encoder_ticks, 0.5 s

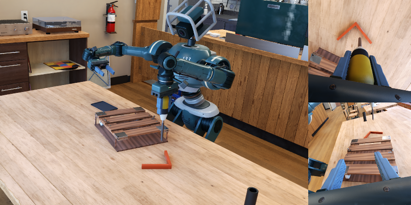R joints 68 78 -67 99 -22 71 -82, 419 -243 261, 0 96 -28, 100 0 1, 60. L joints 105 42 -87 62 -85 109 -66, 553 339 276, -3 0 -100, 100 4 -3, 35. Torso joints 318. Base. Camera 1488 1229 803, -65 -66 -36, -73 68 8
2820,2931,1288,3173,1799,2859,1112,60,3243,2529,1058,2755,1078,3283,1294,35,318,0,0,2048

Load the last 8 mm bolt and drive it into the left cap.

2819,2932,1288,3172,1800,2861,1110,60,3244,2528,1058,2756,1079,3284,1295,0,318,8,67,2047
